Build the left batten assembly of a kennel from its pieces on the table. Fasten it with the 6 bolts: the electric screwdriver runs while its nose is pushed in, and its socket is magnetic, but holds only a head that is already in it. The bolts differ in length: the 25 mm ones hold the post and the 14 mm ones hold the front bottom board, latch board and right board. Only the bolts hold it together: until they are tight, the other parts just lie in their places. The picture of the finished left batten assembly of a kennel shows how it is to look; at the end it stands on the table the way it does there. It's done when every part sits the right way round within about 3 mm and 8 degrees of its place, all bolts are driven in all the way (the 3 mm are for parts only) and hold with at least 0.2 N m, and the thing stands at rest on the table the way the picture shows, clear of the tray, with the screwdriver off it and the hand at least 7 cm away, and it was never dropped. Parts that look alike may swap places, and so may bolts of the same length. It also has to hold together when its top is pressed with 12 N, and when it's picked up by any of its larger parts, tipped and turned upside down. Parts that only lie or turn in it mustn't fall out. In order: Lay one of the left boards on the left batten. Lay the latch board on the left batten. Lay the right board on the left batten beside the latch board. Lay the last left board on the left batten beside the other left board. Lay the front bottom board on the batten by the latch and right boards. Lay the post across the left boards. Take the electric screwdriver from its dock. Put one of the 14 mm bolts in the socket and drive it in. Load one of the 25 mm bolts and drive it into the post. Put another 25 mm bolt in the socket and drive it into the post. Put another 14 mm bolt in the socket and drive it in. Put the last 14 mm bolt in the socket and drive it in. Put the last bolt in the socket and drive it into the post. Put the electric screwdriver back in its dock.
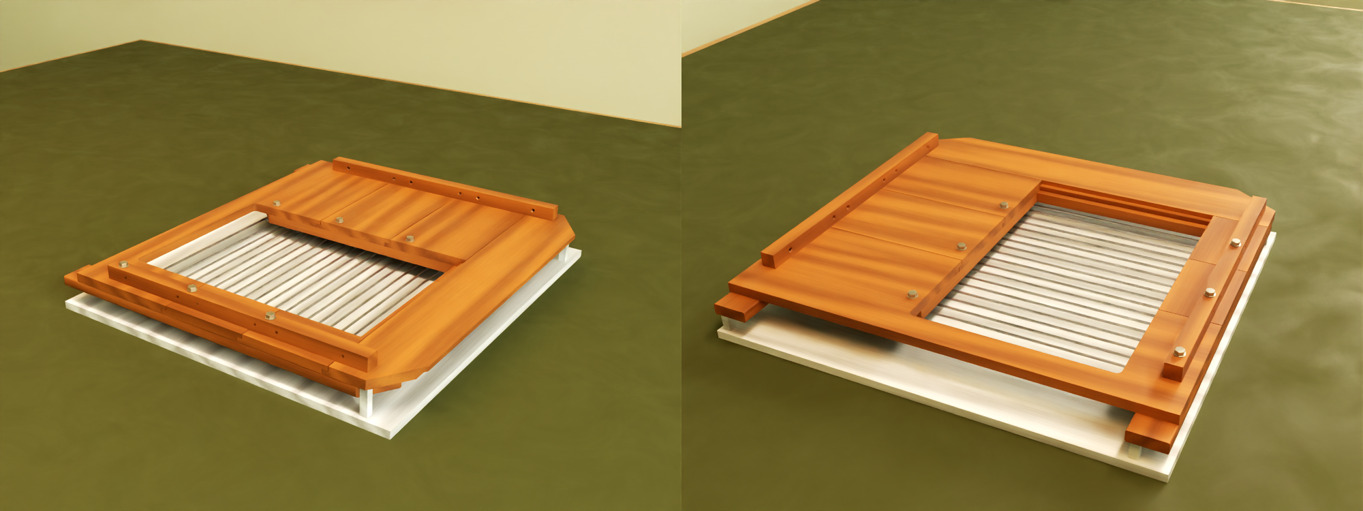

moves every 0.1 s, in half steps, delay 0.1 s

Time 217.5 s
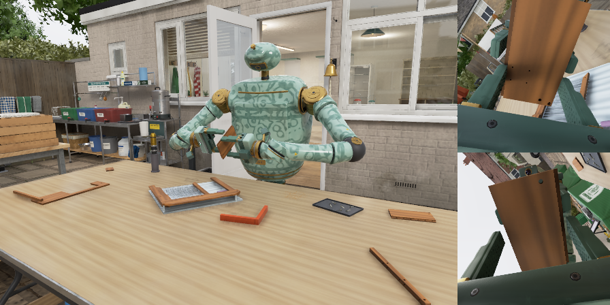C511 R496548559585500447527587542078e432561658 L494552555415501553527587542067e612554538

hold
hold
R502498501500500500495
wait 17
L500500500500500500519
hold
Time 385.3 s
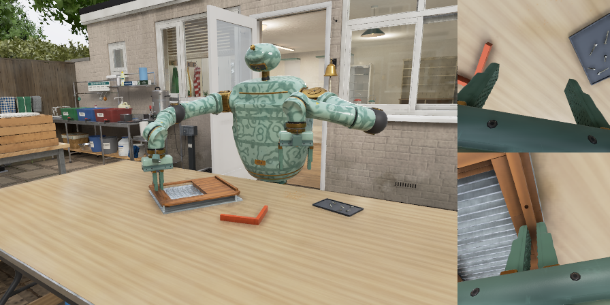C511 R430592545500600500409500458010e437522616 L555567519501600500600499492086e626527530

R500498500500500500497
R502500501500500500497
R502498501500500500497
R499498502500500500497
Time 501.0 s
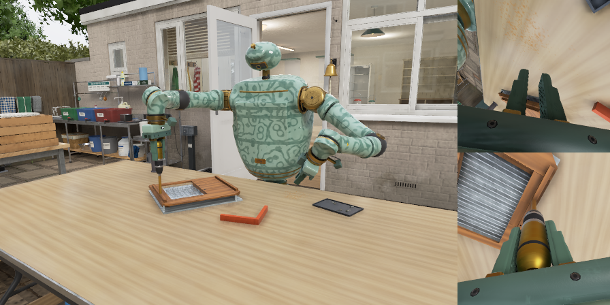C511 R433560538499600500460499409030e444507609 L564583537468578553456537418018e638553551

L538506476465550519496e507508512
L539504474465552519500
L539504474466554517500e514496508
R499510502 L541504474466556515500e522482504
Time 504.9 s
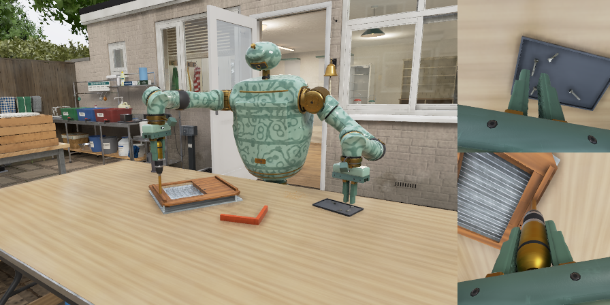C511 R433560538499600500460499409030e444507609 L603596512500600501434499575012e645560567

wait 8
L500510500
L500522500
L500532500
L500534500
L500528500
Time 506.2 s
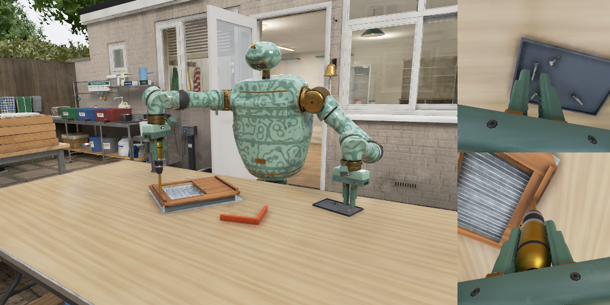C511 R433560538499600500460499409030e444507609 L603601512500600501434499575012e642565570

L500516500
L500506500500500500500
hold
hold
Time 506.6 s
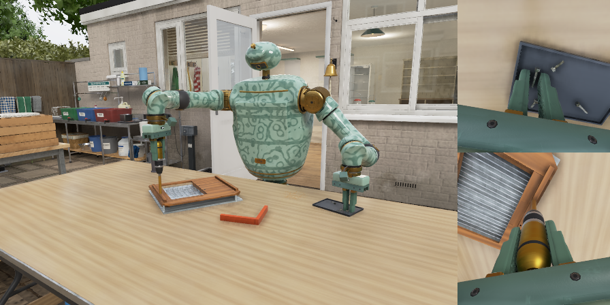C511 R433560538499600499460499409030e444507609 L603604512499600501434499575012e640566571

L500502500500500500488
hold
hold
R500512500
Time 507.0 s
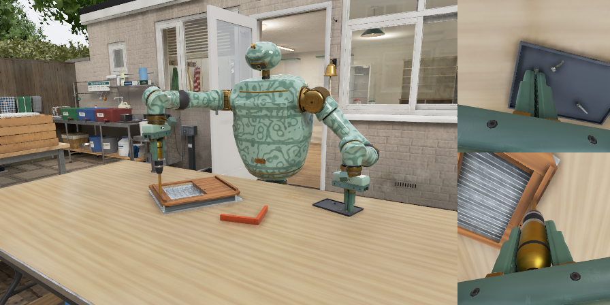C511 R433560538499600499460499409030e444507609 L603604512499600501434499575001e640566571

hold
R499510502
hold
hold
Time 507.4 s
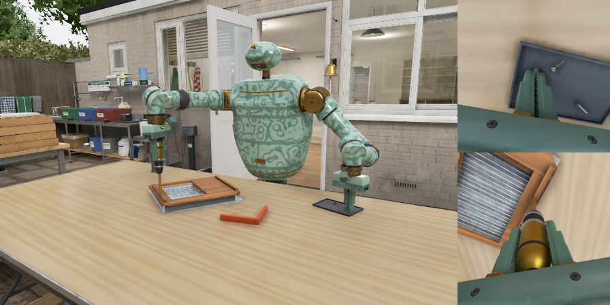C511 R433560538499600500460499409030e444507609 L603604512499600501434499575001e641566571

hold
hold
hold
hold
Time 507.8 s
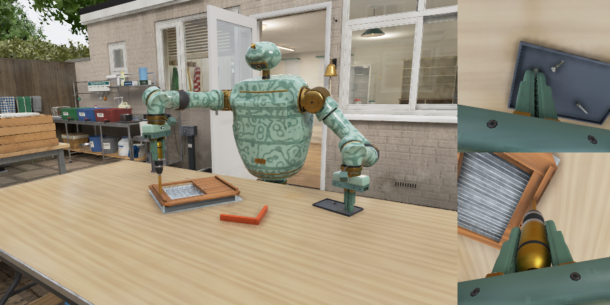C511 R433560538499600499460499409030e444507609 L603604512499600501434499575001e641566571

hold
hold
hold
hold
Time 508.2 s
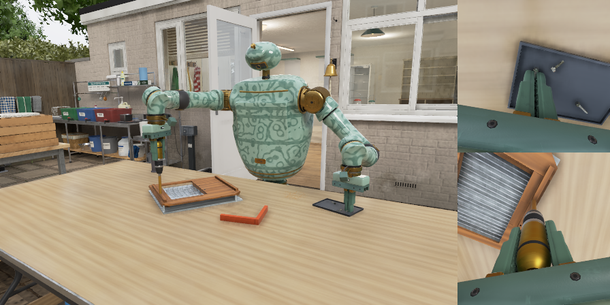C511 R433560538499600499460499409030e444507609 L603604512499600501434499575001e641566571

hold
hold
hold
hold
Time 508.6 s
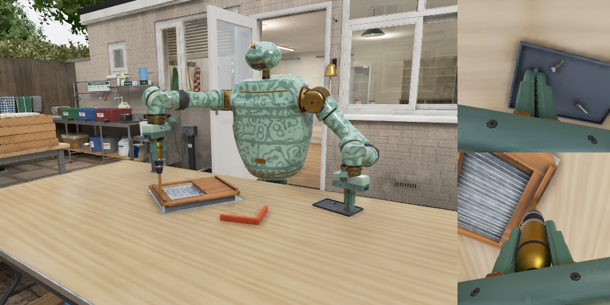C511 R433560538499600499460499409030e444507609 L603604512499600501434499575001e641566571

hold
hold
hold
hold
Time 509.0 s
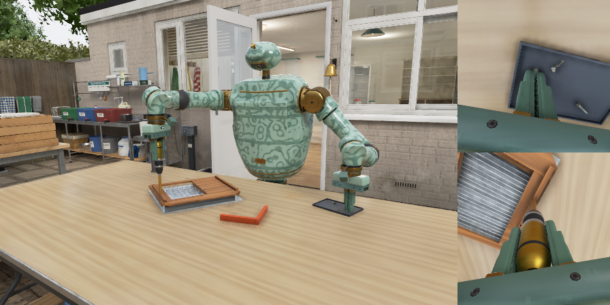C511 R433560538499600499460499409030e444507609 L603604512499600501434499575001e641566571

hold
hold
hold
hold
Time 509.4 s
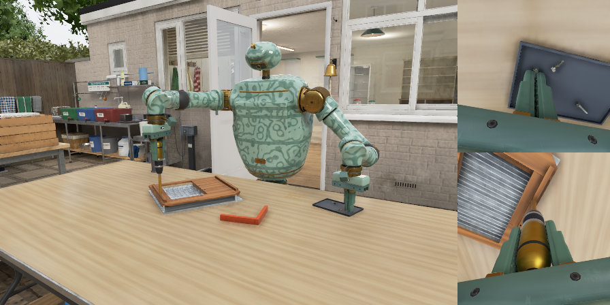C511 R433560538499600499460499409030e444507609 L603604512499600501434499575001e641566571

hold
hold
hold
hold
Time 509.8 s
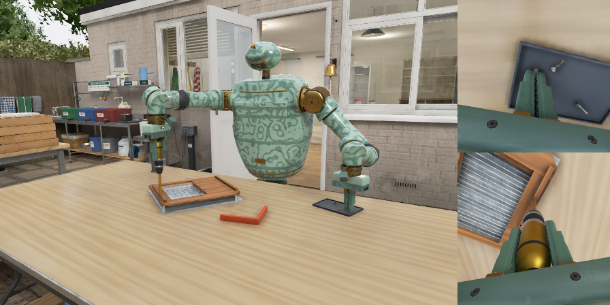C511 R433560538499600499460499409030e444507609 L603604512499600501434499575001e641566571

hold
hold
hold
hold
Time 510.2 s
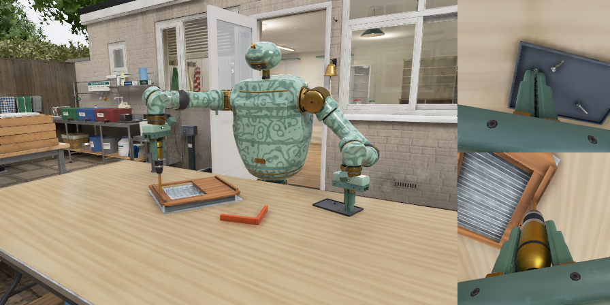C511 R433560538499600499460499409030e444507609 L603604512499600501434499575001e641566571

hold
hold
R500508500 L500498500
R500504500 L500488500
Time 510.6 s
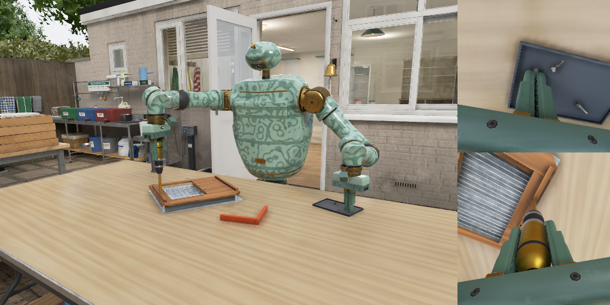C511 R433560538499600500460499409030e444507609 L603604512499600501434499575001e641566571

R502494501 L500470500e514480487
R501480502 L498454501502498501500
R509470505 L493448504503490503500
R521456508 L489450509505480505500
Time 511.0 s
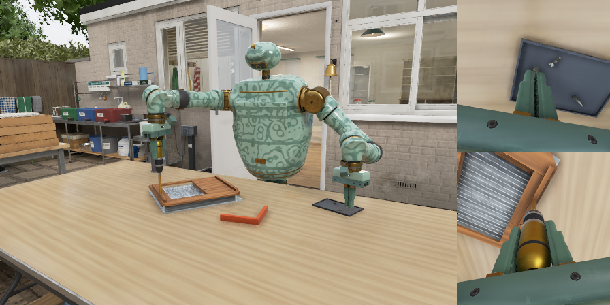C511 R434557538499600500460500409030e444505610 L603597511499600501433499574001e645559567

R534458512 L483460516506468508500
R544464513 L474474520510456509500e515470484
R554472515 L469486522514446510500
R562476518 L464492525518440511500
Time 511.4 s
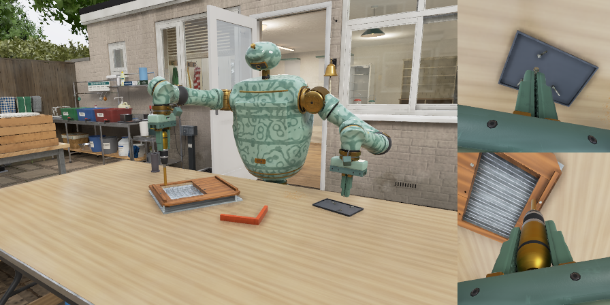C511 R443549540499600500459499409030e441501612 L597590516492599506414489549001e649552563

R565480521 L463494527520438512500
R567482521 L463496527520438510500e502494499
R565482519 L462496524521438508500
R566484517 L459496526523438507500
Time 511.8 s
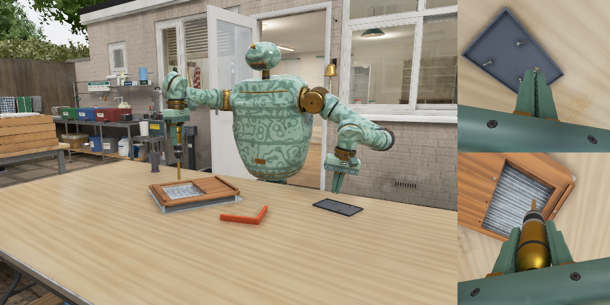C511 R455546544499600500459499409030e439500614 L590589521481597513403480510001e650549562

R566484517 L462494524526438505500
R565484519 L463494527526440505500e502496499
R563484520 L463494527528442504500
R561484520 L463494527530442502500
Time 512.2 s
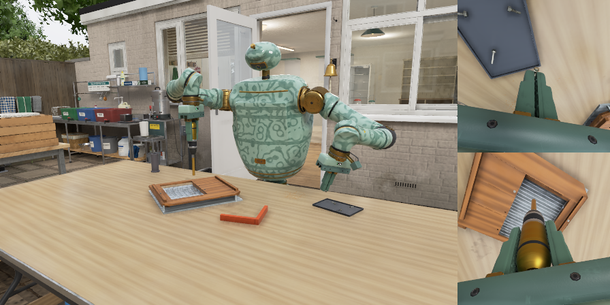C511 R468543548499600500459499409030e440499613 L582588526470593520409479463001e651547561

R563482520 L462492524533442501500
R565482521 L464492525533442501500e499498498
R565482521 L464494523534444499500
R563480518 L464494525536446498500
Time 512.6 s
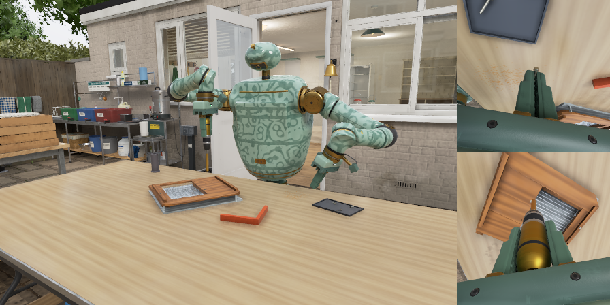C511 R481540552499600500459500409030e443497611 L573586531460588527433492426001e651546560

R563480518 L464492525538446496500
R565482521 L462492524541448495500e497502497
R567482521 L462492524541450495500
R565484519 L464494525541450493500
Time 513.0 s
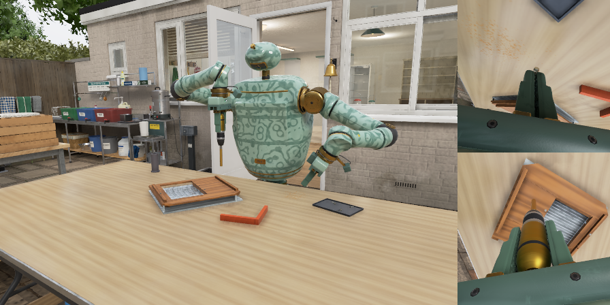C511 R495536556499600500459500409030e448496608 L565585536451580534466518408001e651545559

R564484516 L464494525544450492500
R564484516 L462492524546452492500
R565484519 L461492526546456490500
R565484521 L463494527547456488500e490512499
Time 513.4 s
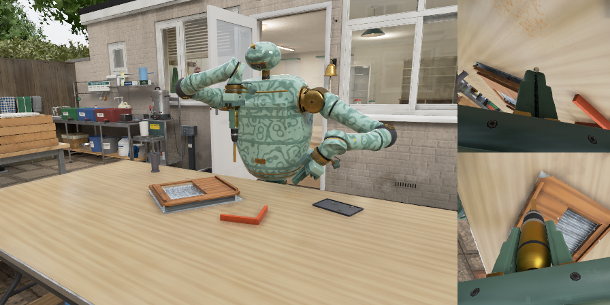C511 R508533559499600500459500409030e454494603 L557584541442572539501549413001e649545557

R557490518 L464494525549458489500
R548500516 L464494525551460490500
R534510512501500498500 L462492524551460488500
R519514507 L462490523552462486500
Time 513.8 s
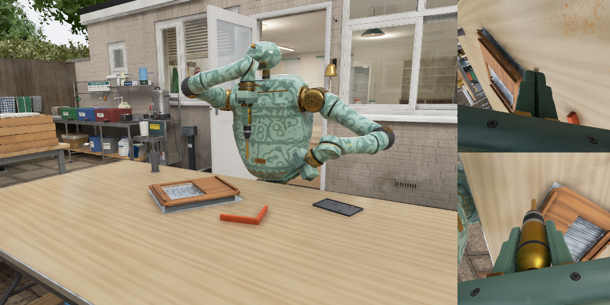C511 R520532563499600500459500409030e460495600 L549582546435561545530575441001e647548557

R507512504 L464490523552464486500
R502510501 L464490525554466484500
L466490526556468485500
L466490524556470485500
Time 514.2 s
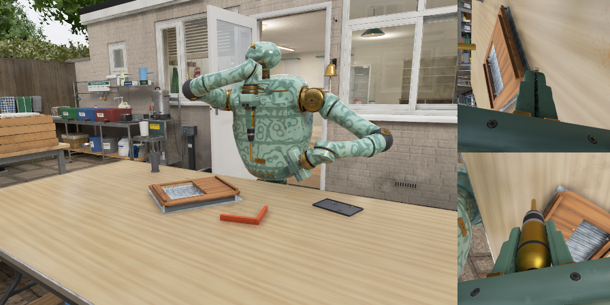C511 R521535563500600500459500409030e460497600 L540580551428549550551586489001e645550556

L466492524557472483500
L464492523557476483500
L464492523557478483500
L466492524559478482500e483522501
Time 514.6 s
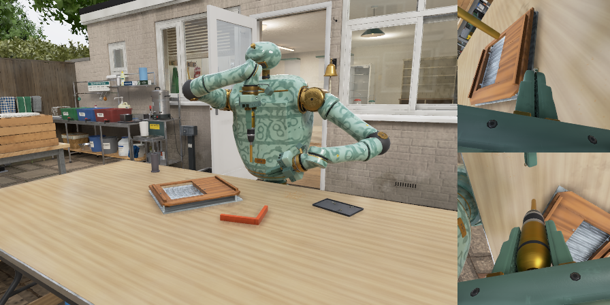C511 R521535563500600500459500409030e460497600 L533579555424537554558576528001e641553555

L466492524560480480500
L464490523560482480500
L465490521560484480500
L466492524560486480500
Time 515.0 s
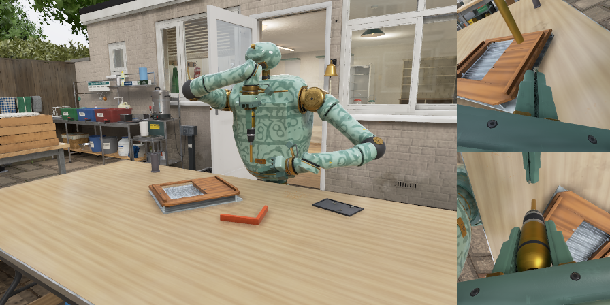C511 R521535563500600500459500409030e460497600 L526578559421524557560546565001e637557554

L471492523557488481500
L474492520550492485500
L479494515539494488500
L484496512526496491500
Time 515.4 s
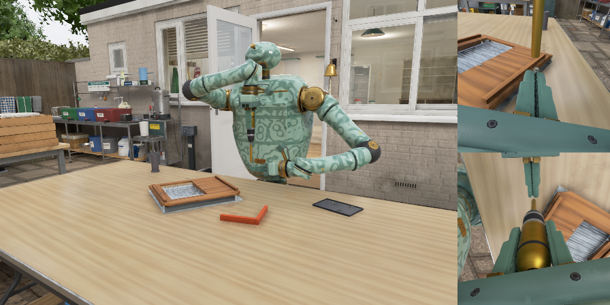C511 R521535563500600500459500409030e460497600 L520577563419511558559510580001e633561555

L492498506514498494500
L497498503
hold
hold
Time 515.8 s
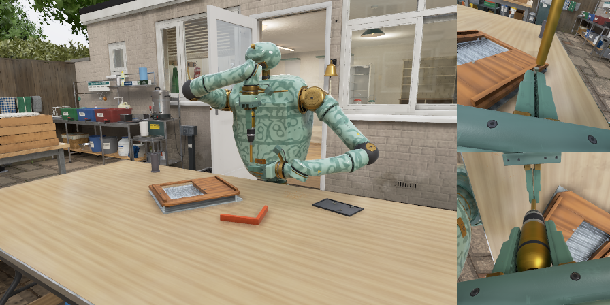C511 R521535563500600500459500409030e460497600 L518577564419508558558500582001e632561554

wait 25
R499500502
R494502507
R489504509
R491504508
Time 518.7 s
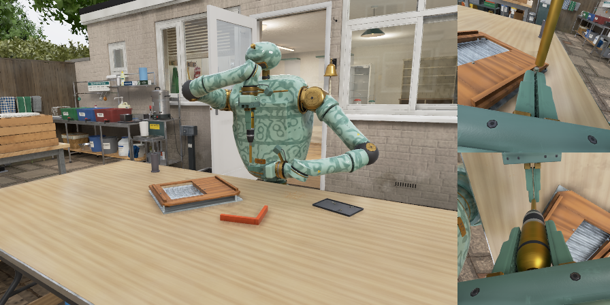C511 R520536564500600500459500409030e459497600 L518577564419508558558500582001e632561554

R499506504
R502506501 L502498501
R500506500
R500510500
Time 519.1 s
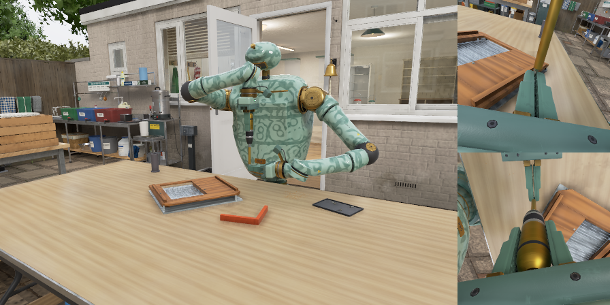C511 R520538564500600500460500409030e458498600 L518577564419509558558500582001e632561554

R500514500
R500516500
R500514500 L499494502501500502500
R502506501
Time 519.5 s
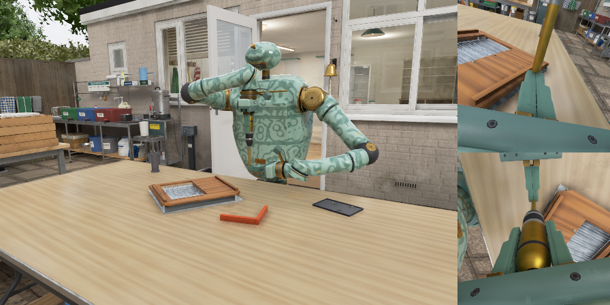C511 R520540564500600500459500409030e458500600 L518577564419509558558500582000e632561554

R502498501
R499496502
R499496502
hold
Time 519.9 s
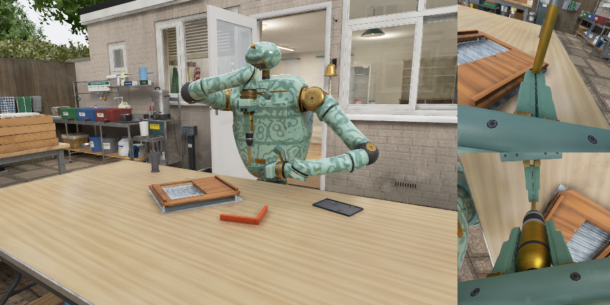C511 R519539564500600500459500409030e458499600 L518577564419508558558500582001e632561554

hold
hold
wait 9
L500498500500500500516
hold
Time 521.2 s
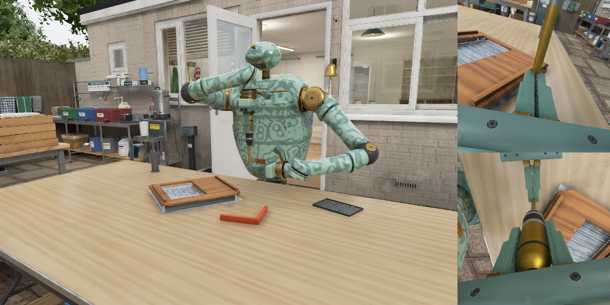C511 R520539564500600500459500409030e458499600 L518577564419508558558500582006e632561554

hold
hold
hold
R499492502
R501484502
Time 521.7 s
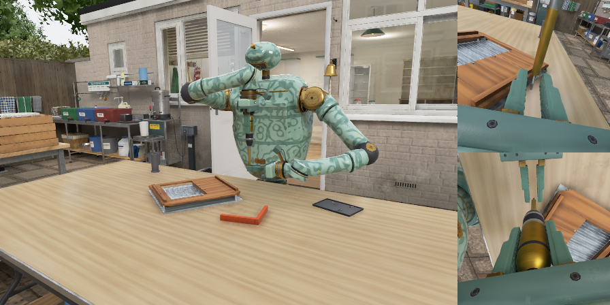C511 R519540564500600500459500409030e458499600 L518577564419508558558500582017e632561554

R498472501
R491462502
R475462499
R459470499
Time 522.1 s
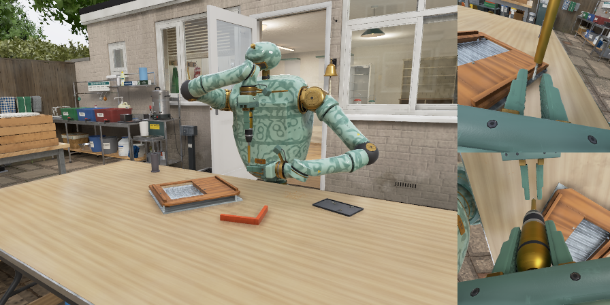C511 R518534564500600500460500409030e457495602 L518577564419508558558500582017e632561554

R437484495
R415500490
R402510487
R396514487
